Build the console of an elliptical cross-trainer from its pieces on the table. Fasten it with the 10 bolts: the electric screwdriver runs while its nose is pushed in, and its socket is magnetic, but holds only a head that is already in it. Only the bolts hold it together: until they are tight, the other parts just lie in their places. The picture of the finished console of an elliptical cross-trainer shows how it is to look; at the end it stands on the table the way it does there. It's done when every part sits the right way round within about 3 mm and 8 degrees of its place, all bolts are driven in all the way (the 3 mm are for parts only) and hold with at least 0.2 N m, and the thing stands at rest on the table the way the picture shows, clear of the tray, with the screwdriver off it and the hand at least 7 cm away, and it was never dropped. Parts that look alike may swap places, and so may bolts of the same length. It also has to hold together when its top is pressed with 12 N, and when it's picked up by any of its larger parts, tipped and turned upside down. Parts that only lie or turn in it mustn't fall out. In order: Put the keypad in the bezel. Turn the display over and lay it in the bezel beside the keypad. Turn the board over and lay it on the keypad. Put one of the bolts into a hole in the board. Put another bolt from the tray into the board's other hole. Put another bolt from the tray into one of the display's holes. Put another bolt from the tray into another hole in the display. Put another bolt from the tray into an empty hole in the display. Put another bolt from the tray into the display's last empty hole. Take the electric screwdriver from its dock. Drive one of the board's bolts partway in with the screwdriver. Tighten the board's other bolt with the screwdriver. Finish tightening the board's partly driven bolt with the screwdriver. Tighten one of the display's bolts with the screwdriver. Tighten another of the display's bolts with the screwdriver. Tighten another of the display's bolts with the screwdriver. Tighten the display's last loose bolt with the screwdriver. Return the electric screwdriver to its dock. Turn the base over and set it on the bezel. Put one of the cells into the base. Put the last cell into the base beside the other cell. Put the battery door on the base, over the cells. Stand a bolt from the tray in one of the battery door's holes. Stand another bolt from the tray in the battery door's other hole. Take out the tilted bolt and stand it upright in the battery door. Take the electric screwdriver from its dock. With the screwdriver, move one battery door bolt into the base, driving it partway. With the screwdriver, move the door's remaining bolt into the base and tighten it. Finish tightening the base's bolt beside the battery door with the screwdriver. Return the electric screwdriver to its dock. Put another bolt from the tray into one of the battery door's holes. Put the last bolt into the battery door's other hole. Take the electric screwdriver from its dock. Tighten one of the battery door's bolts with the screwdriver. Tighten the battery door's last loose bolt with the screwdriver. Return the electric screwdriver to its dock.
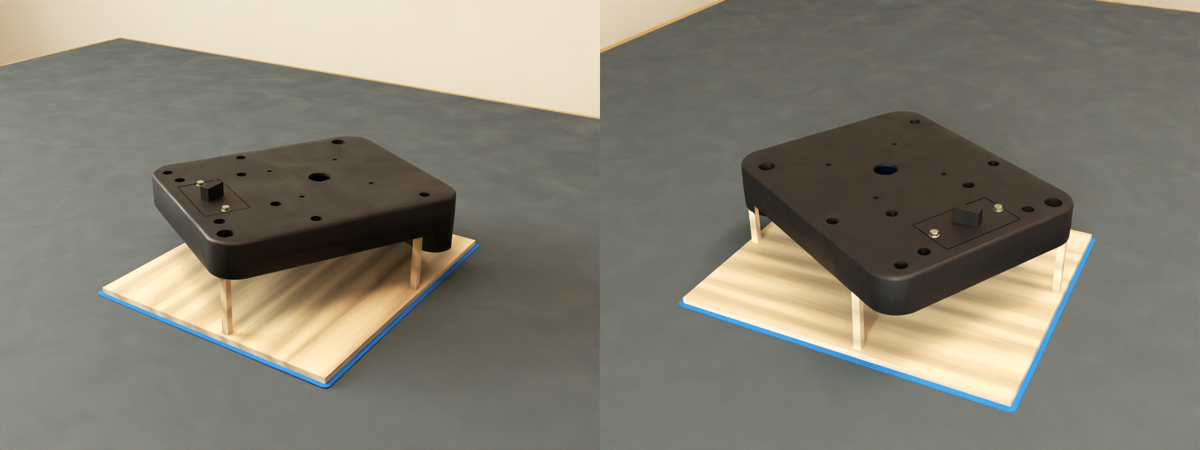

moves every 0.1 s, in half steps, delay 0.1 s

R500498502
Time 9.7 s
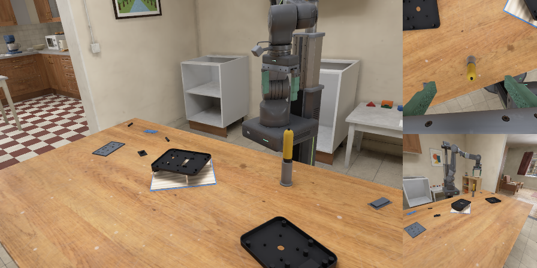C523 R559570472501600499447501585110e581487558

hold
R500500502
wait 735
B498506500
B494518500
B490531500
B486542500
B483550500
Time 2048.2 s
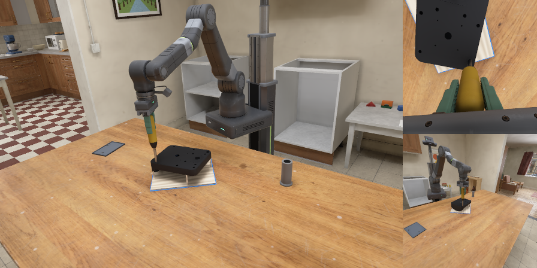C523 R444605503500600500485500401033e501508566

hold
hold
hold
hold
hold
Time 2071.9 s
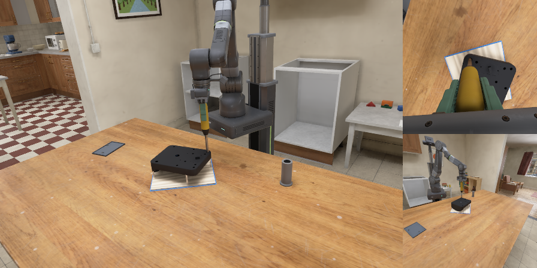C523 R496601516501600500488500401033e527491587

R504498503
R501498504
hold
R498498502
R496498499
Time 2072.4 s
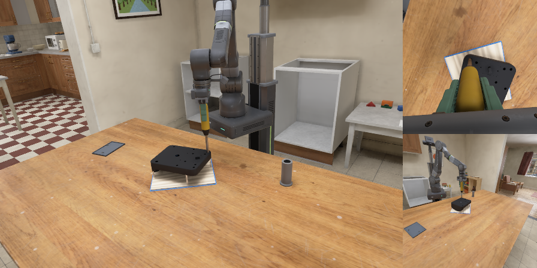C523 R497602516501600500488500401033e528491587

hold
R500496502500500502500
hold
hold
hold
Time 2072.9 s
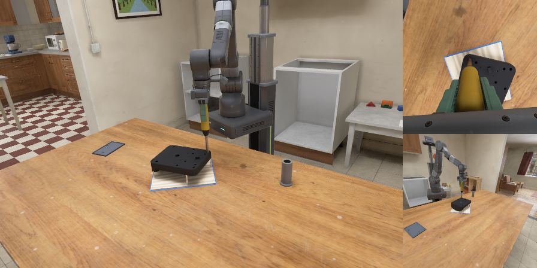C523 R497602516500600500488500401033e528492586

R499498504
hold
hold
R500496502
hold
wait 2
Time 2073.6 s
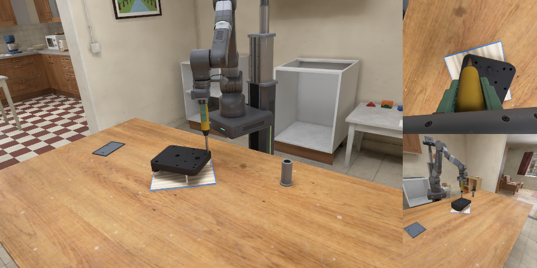C523 R497602516500600500488500401033e528492586

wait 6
R497498504
hold
R498498502
R500500502
R502500502
R503500505
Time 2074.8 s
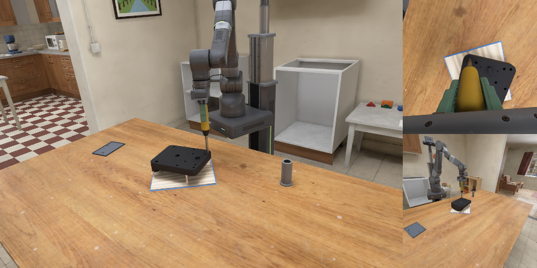C523 R497602516501600500488500401033e527492586

hold
hold
R499500504
R497500504
hold
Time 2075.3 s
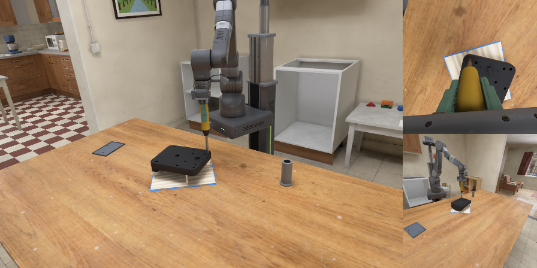C523 R497602516500600500488500401033e528491587

R498500502
hold
R500500502
hold
hold
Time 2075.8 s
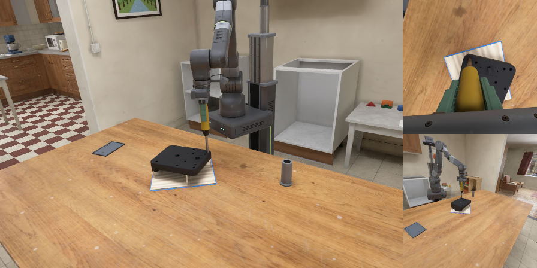C523 R497602516500600500488500401033e528492586

hold
hold
hold
hold
hold
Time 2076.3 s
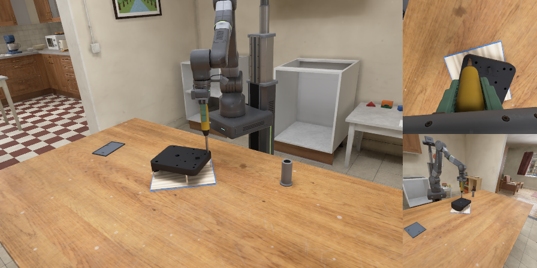C523 R497602516500600500488500401033e528492587

hold
hold
hold
hold
hold
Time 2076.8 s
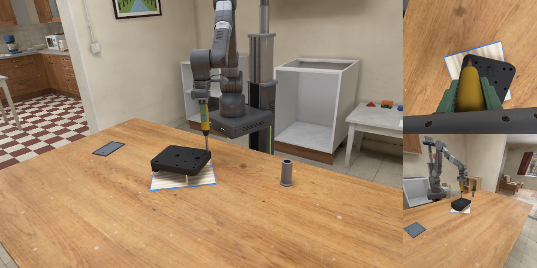C523 R497602516500600500488500401033e528492587

hold
hold
hold
R500500502
R500498500
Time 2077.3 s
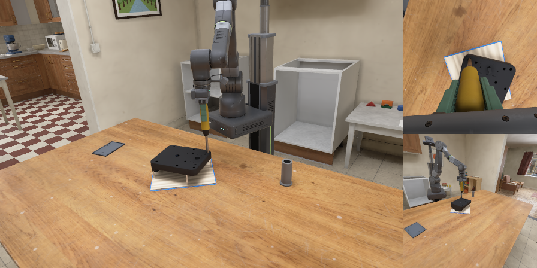C523 R497602516500600500488500401033e528492587

hold
R499498504
R497498506
R497498506
hold
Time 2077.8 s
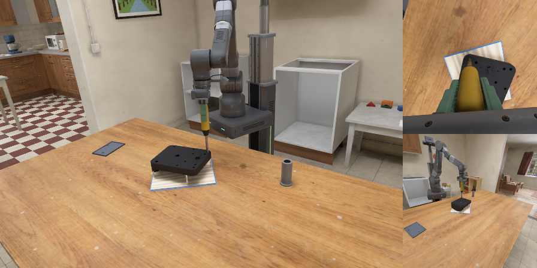C523 R497602516500600500488500401033e528491587

R498498502
hold
R500500502
R504500503
hold
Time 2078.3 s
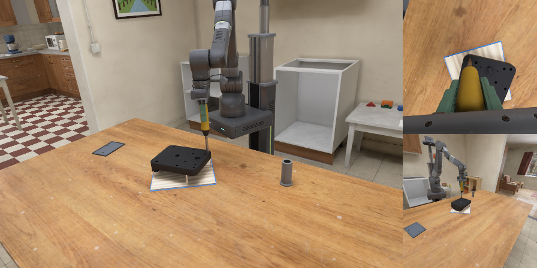C523 R497602516501600500488500401033e527492586

R501502504
hold
R499502504
hold
hold
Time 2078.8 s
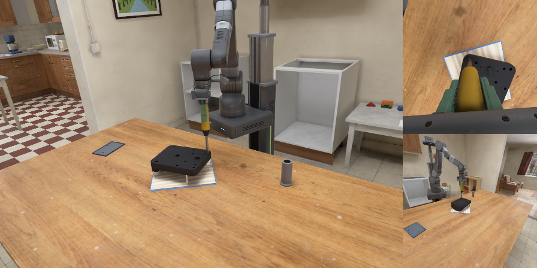C523 R497602516500600500488500401033e528491587

hold
hold
hold
hold
hold
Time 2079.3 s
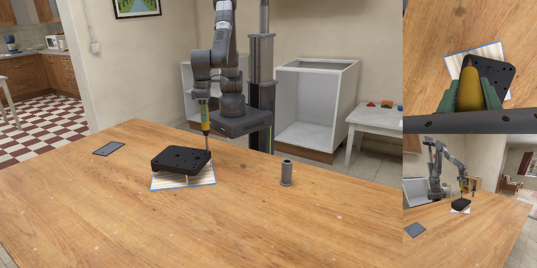C523 R497602516500600500488500401033e528491587

hold
hold
hold
hold
hold
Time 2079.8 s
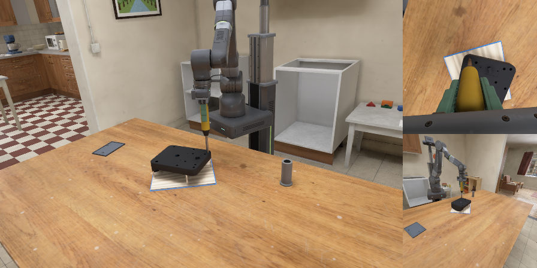C523 R497602516500600500488500401033e528491587

hold
hold
R499500506
R497498506
R497498504
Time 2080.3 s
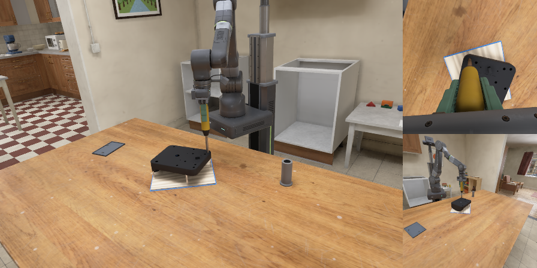C523 R497602516500600499488499401033e528491587

R498498502
R498498502
hold
R500498502
R502500502
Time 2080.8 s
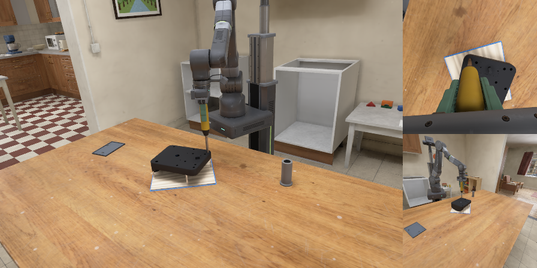C523 R497602516501600500488500401033e527491587

R501500504
hold
hold
R497500504
hold
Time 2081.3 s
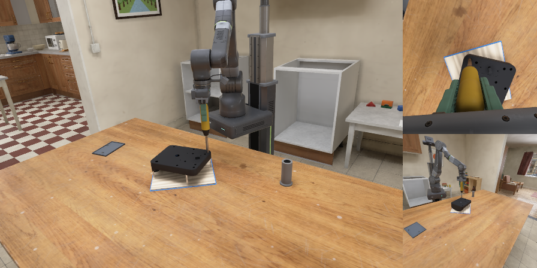C523 R497602516500600500488500401033e528491587

hold
hold
R500502502
hold
hold
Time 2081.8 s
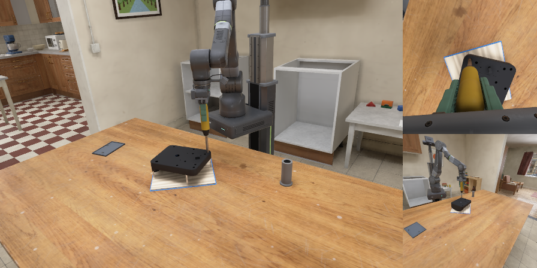C523 R497602516500600500488500401033e528491587

hold
hold
hold
hold
hold
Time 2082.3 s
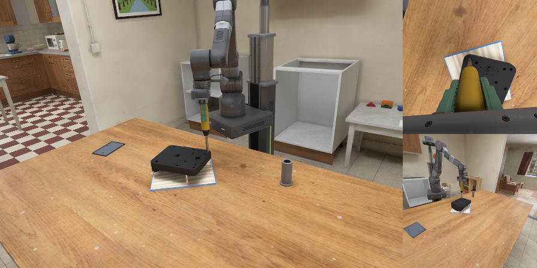C523 R497602516500600500488500401033e528491587

hold
hold
hold
hold
hold
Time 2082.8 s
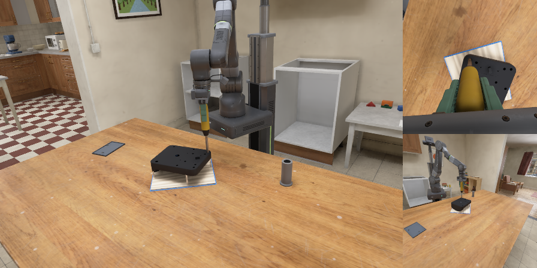C523 R497602516500600500488500401033e528491587

hold
R500500502
R500498502
R500498502
R500498502
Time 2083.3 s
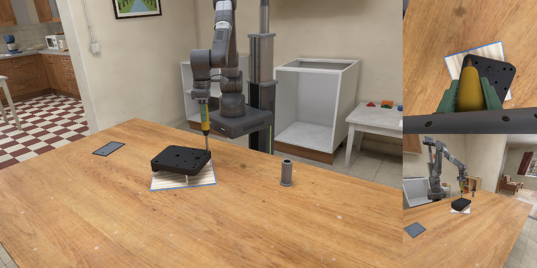C523 R497602516500600500488500401033e528491587

R502498502
R504498503
R501498504
R497496504
R498496502
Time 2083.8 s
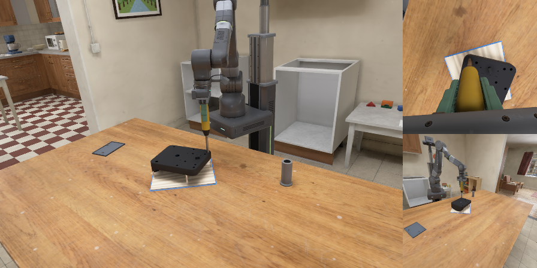C523 R497602516500600500488500401033e528491587

R498498500
hold
R500498500
hold
R499500504
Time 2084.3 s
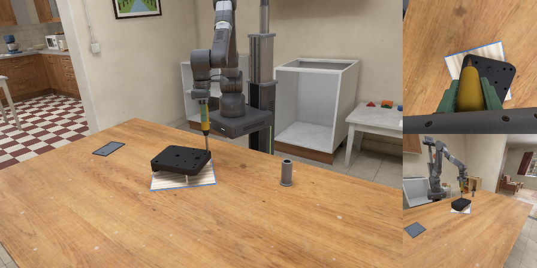C523 R497602516500600500488500401033e528492586

hold
hold
hold
hold
hold
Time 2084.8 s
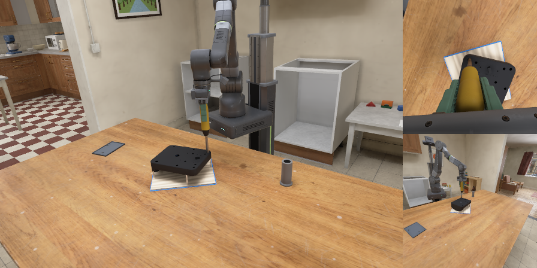C523 R497602516500600500488500401033e528491587

hold
hold
hold
hold
hold
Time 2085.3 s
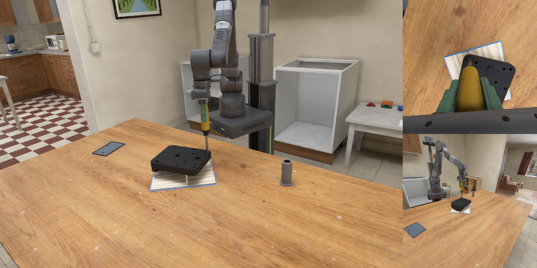C523 R497602516500600500488500401033e528491587

hold
hold
hold
hold
hold
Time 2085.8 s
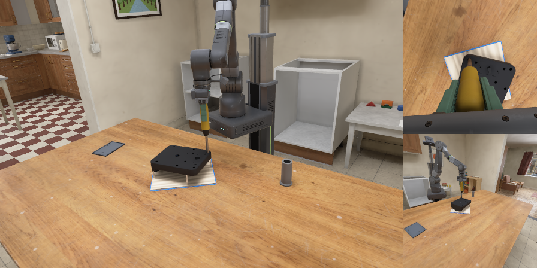C523 R497602516500600500488500401033e528491587

R501498504
hold
R501498504
R499498504
R497498504
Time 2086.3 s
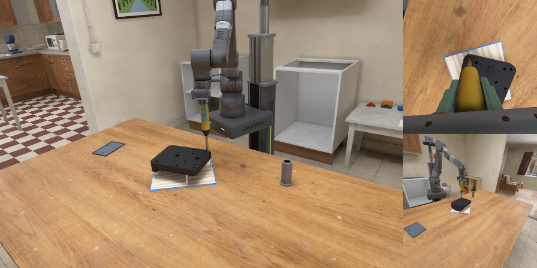C523 R497602516500600500488500401033e528491587

hold
R498498502
R498496500
R500496500
hold
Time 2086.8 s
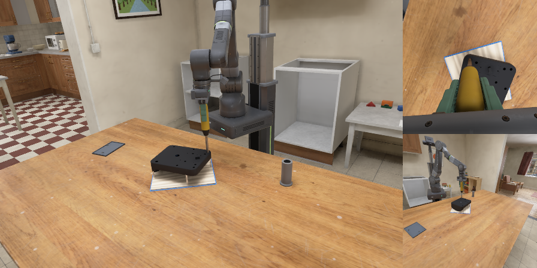C523 R497602516500600500488500401033e528491587

R502498502
R501498504
hold
R499498504
R499500504
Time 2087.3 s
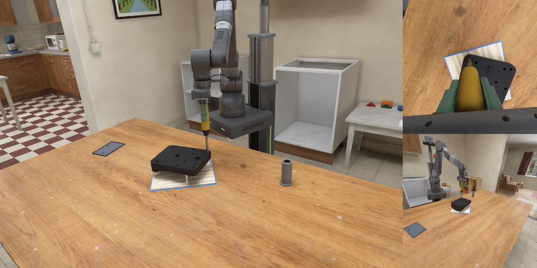C523 R497602516500600500488500401033e528491587

hold
R500500502
hold
hold
hold
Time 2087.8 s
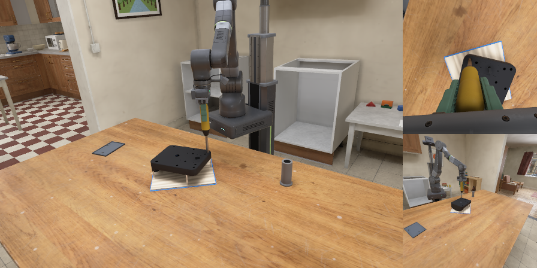C523 R497602516500600500488500401033e528491587

hold
hold
hold
hold
hold
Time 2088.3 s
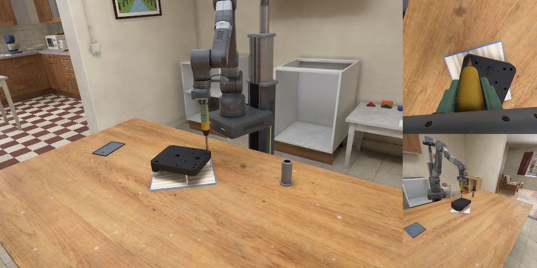C523 R497602516500600500488500401033e528491587

hold
hold
hold
hold
hold
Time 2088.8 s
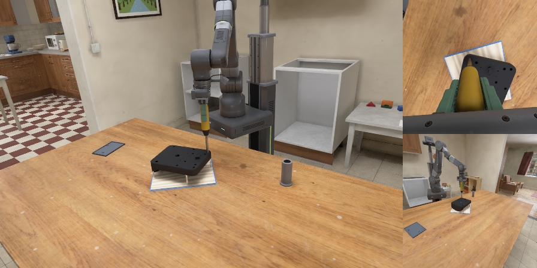C523 R497602516500600500488500401033e528491587

R497498504
R497496506
R497496504
R500498502
R500498500
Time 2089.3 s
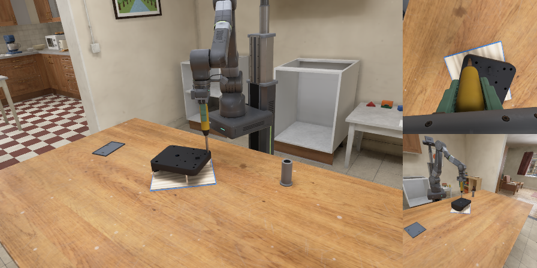C523 R497602516501600500488500401033e528491587

R500498500
hold
R501498504
hold
R499498504
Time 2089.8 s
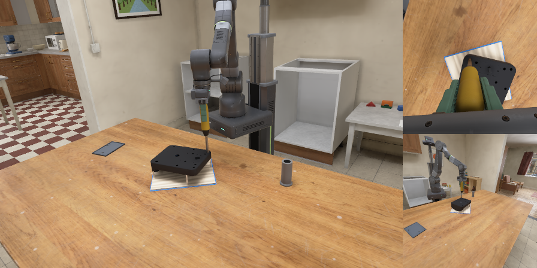C523 R497602516500600500488500401033e528491587

R498498502
R496498501
R497500504
R499500504
hold
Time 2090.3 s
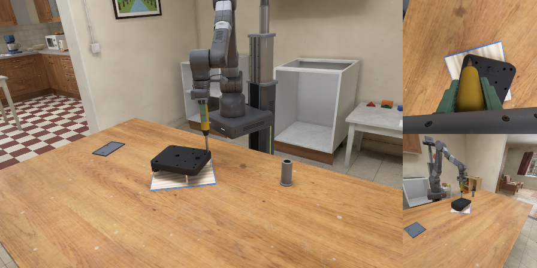C523 R497602516501600500488500401033e527491587

hold
hold
hold
hold
hold
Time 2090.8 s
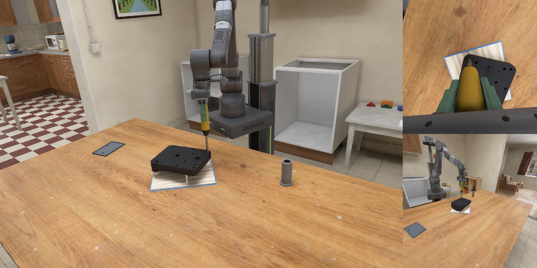C523 R497602516500600500488500401033e528491587

hold
hold
hold
hold
hold
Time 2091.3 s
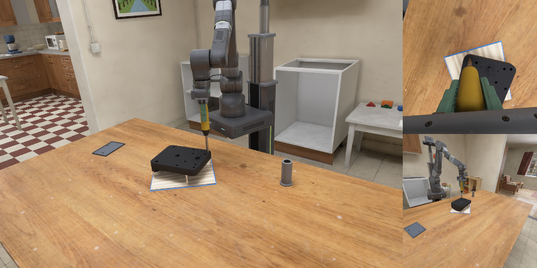C523 R497602516500600500488500401033e528491587

hold
hold
hold
hold
R500500502
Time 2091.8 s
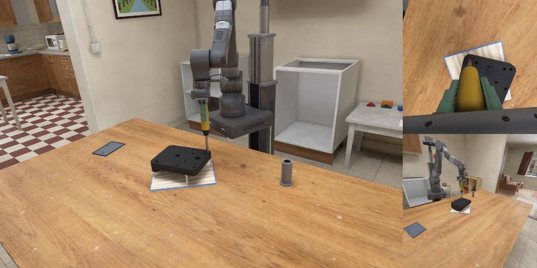C523 R497602516500600500488500401033e528491587

R500498500
R502498500
R502498500
R502498502
R499498504
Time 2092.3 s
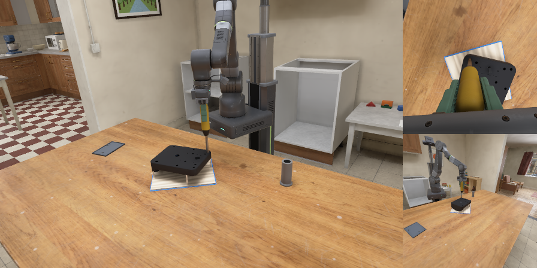C523 R497602516500600501488500401033e528492586

hold
R498498502
hold
hold
hold
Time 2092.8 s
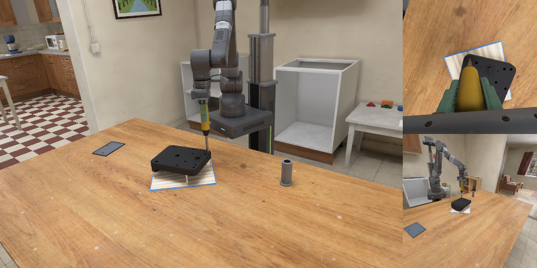C523 R497602516500600500488500401033e528492586

hold
R502498502
hold
hold
R500500502
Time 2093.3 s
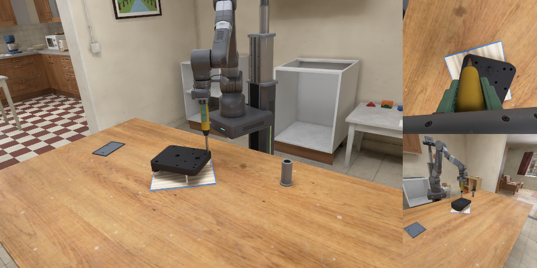C523 R497602516500600500488500401033e528491586

hold
hold
hold
hold
hold
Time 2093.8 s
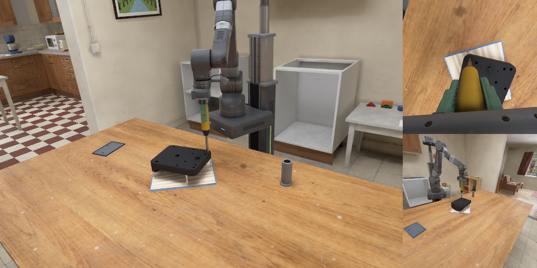C523 R497602516500600500488500401033e528492586

hold
hold
hold
hold
hold
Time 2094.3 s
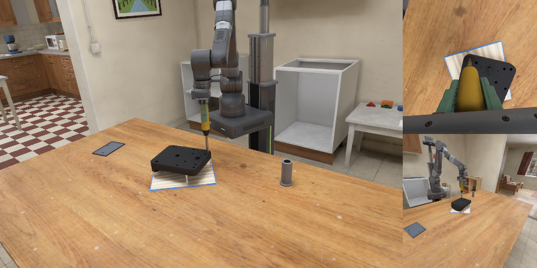C523 R497602516500600500488500401033e528492586

hold
hold
hold
hold
R501498504
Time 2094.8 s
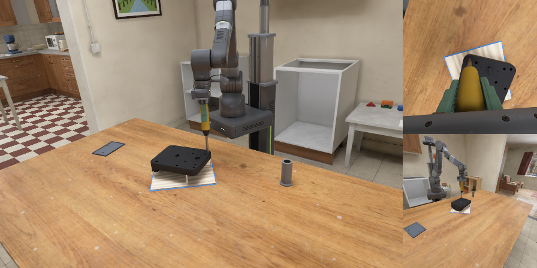C523 R497602516500600500488500401033e528492586

R501496504
hold
R498496502
hold
R496496499
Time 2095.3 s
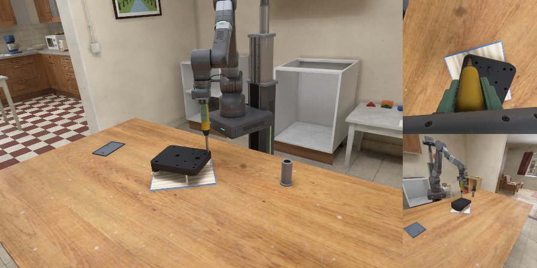C523 R497602516500600500488500401033e528491587

R498498500
R502498500
R502498502
R501498504
R499498506
